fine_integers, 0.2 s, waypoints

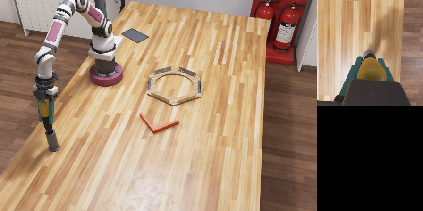R -35 -524 168, -2 -29 -96, -100 6 0, 31. Camera 603 -1361 1107, -17 73 -66, 97 25 2
-3526,-52378,16752,19959,-21159,2950,3059

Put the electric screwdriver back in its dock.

-3590,-52302,15453,19943,-21179,2946,0
